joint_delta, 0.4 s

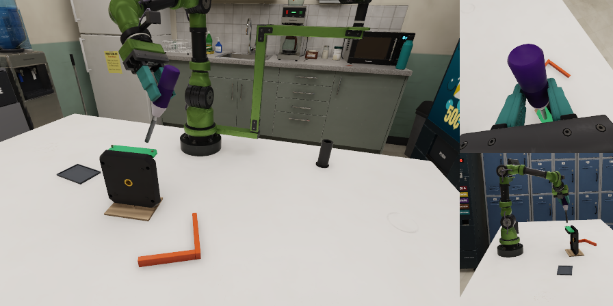R joints 5 -6 -7 110 17 81 56, 364 54 317, 33 56 -76, 94 -30 18, 35. Camera 877 353 468, -86 -22 -47, -26 96 3

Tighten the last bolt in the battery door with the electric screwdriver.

R605639377406520787229490
